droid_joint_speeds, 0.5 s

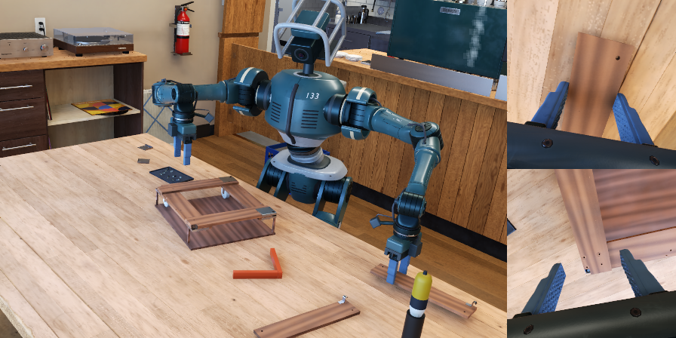R joints 85 48 -73 100 -90 104 -94, 469 -230 177, 0 1 -100, 56 83 1, 69. L joints 98 55 -124 57 -70 69 72, 524 509 30, 0 0 -100, -97 26 0, 56. Torso joints 307. Base. Camera 1882 700 803, -84 -40 -36, -46 89 8

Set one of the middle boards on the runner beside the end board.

[0.57, -0.04, -0.32, -0.15, 0.37, 0.06, -0.02, 0.37, 0.21, 0.17, 0.15, 0.70, -0.31, 0.17, 0.16, 0.58, -0.015, 0.000, 0.000, 0.000]
